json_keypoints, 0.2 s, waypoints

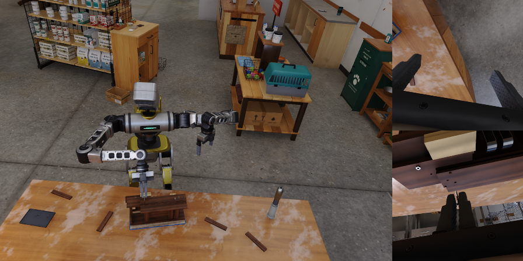R 520 -60 201, 64 2 -77, -3 100 0, 6. L 299 302 300, 0 1 -100, -65 76 1, 110. Base. Camera 1526 -77 1346, -79 20 -58, 20 98 8
{"right": {"points": [443.5, -62.7, 293.8, 520.3, -73.2, 201.3, 519.4, -47.2, 201.3]}, "left": {"points": [299.6, 300.7, 419.8, 257.3, 351.1, 300.3, 341.4, 252.0, 299.4]}, "base": [0.0, 0.0, 0.000]}

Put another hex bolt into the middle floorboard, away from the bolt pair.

{"right": {"points": [443.1, -64.2, 281.8, 519.8, -71.5, 189.3, 519.2, -51.5, 189.4]}, "left": {"points": [299.6, 300.4, 419.8, 257.2, 350.7, 300.2, 341.4, 251.6, 299.3]}}
